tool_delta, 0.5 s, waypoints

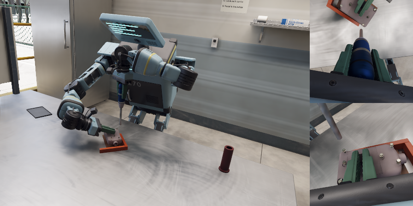R -163 551 1021, 87 37 33, 36 -1 -93, 7. L -132 370 1071, -1 100 0, -66 0 75, 33. Base. Camera 603, 3 35 94, 100 -10 0

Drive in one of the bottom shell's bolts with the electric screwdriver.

R498500503500500500493 L501499491500500500467 B500500500
